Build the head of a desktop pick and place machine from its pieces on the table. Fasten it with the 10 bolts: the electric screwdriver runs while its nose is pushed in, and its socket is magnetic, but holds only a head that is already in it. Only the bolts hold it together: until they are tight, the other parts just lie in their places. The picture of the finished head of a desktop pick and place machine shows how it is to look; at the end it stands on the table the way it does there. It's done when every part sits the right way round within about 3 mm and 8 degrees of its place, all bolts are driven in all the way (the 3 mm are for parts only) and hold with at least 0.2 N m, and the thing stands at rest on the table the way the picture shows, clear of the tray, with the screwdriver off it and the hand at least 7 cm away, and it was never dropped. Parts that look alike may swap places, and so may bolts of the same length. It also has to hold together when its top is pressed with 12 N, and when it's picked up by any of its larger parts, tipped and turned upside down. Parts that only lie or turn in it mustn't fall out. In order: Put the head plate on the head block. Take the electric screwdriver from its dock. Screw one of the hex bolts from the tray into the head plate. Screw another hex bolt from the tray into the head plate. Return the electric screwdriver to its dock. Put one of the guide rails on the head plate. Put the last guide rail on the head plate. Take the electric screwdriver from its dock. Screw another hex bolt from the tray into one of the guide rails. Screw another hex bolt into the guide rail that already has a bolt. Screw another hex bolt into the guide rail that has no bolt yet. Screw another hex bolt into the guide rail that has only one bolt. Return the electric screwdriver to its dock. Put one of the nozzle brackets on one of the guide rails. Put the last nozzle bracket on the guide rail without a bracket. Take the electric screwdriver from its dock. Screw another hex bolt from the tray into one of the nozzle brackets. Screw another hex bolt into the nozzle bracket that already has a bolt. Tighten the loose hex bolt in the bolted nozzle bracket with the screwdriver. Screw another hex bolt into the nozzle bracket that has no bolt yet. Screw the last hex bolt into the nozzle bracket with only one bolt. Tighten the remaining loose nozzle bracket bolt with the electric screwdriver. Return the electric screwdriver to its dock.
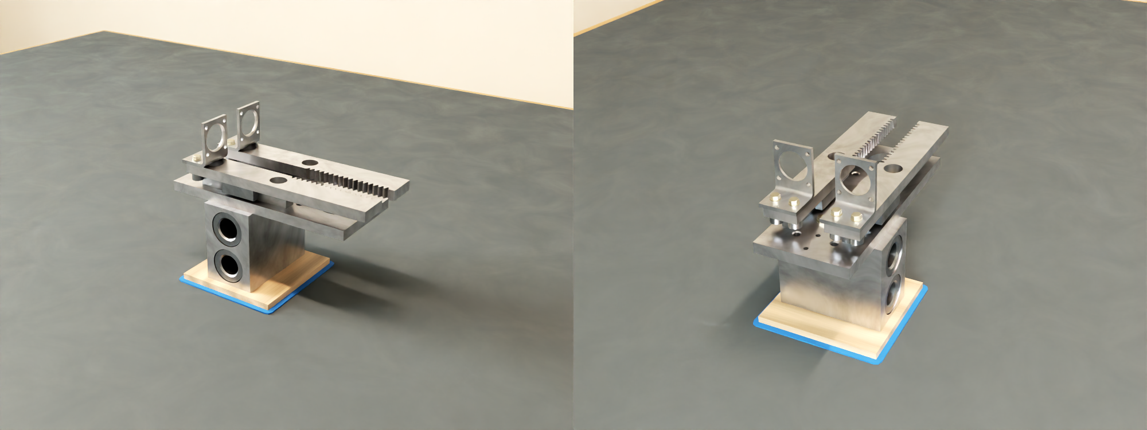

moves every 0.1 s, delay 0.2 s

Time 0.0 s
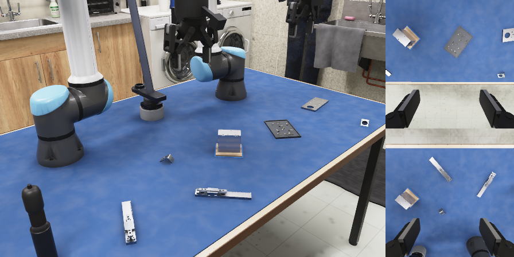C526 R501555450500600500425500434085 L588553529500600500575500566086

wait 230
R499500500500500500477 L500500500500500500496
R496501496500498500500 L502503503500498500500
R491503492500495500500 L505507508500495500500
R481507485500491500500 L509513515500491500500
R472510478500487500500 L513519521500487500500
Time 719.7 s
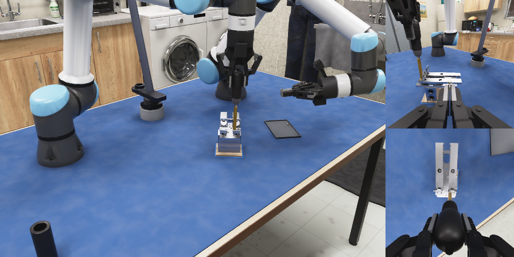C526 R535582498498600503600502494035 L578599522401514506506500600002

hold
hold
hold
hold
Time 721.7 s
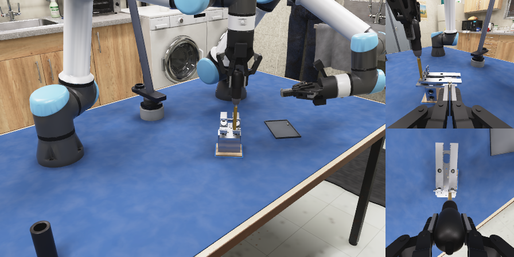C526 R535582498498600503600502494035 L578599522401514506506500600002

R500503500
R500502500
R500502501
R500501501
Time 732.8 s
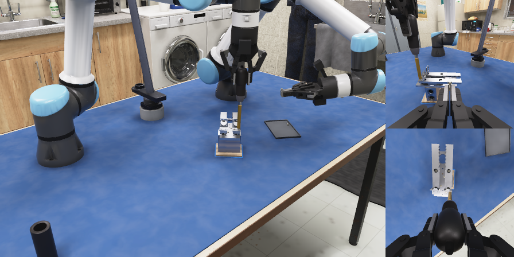C526 R537580498499600504600501494035 L578599522401514506506500600002

hold
hold
hold
R500503500
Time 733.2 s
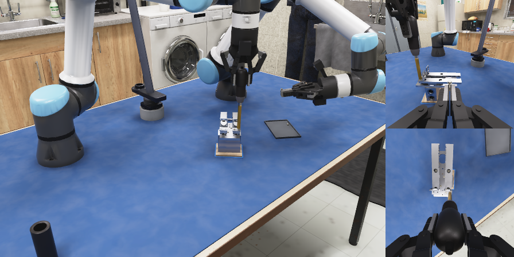C526 R537581498499600504600501494035 L578599522401514506506500600002

hold
hold
hold
hold
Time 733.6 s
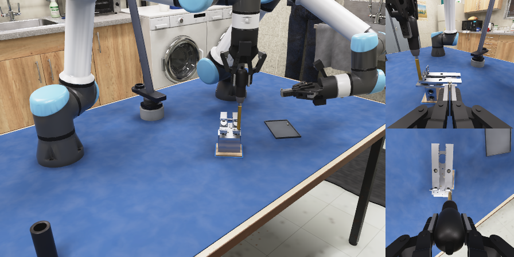C526 R538581498499600504600501494035 L578599522401514506506500600002

hold
hold
hold
R499504500
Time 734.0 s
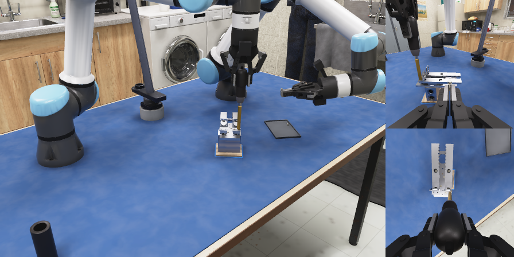C526 R538581498499600504600501494035 L578599522401514506506500600002

hold
R500504500
R500504500
hold
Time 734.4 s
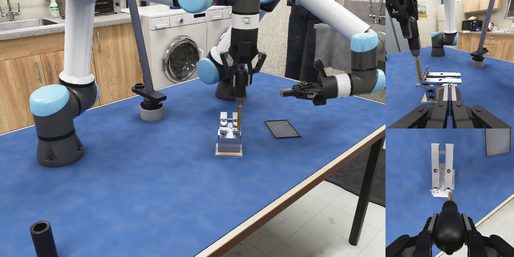C526 R537581498499600504600501494035 L578599522401514506506500600002

hold
hold
hold
hold
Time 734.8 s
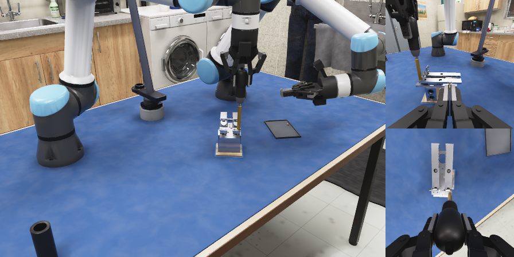C526 R537581498499600504600501494035 L578599522401514506506500600002

R500504500
R500505500
hold
hold
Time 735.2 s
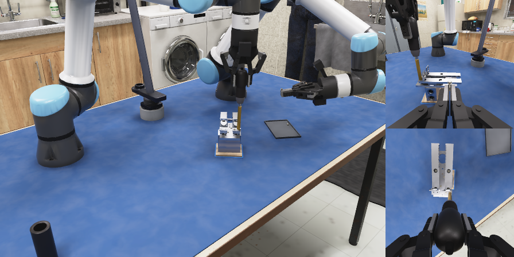C526 R537581498499600504600501494035 L578599522401514506506500600002

hold
R499505501
hold
hold
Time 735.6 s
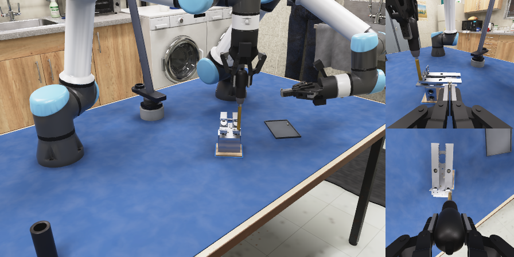C526 R537582498499600504600501494035 L578599522401514506506500600002

R500504500
hold
R500505500
hold
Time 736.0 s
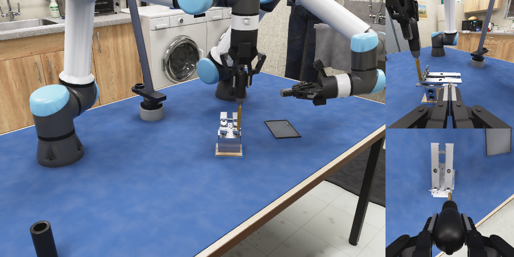C526 R537582498499600503600501494035 L578599522401514506506500600002

hold
hold
hold
hold
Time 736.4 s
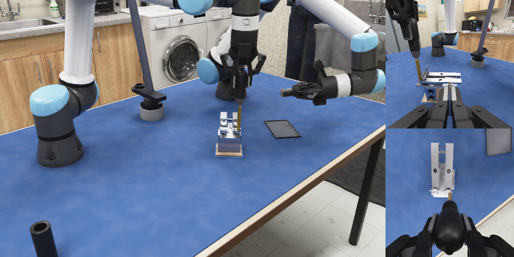C526 R537582498499600503600501494035 L578599522401514506506500600002

R500505500
hold
hold
hold
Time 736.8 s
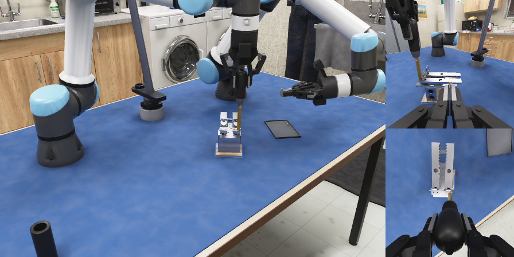C526 R537582498499600504600501494035 L578599522401514506506500600002

hold
hold
hold
hold
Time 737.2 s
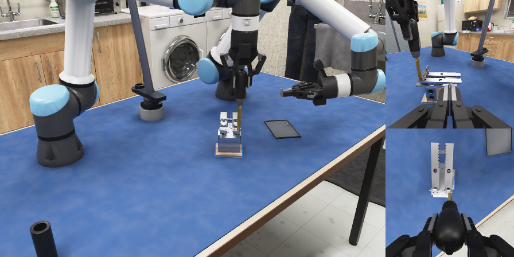C526 R537582498499600504600501494035 L578599522401514506506500600002

hold
hold
hold
hold
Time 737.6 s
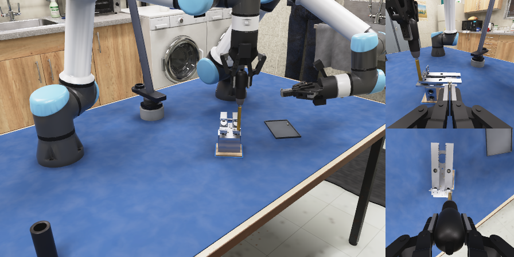C526 R537582498499600504600501494035 L578599522401514506506500600002

hold
hold
hold
hold
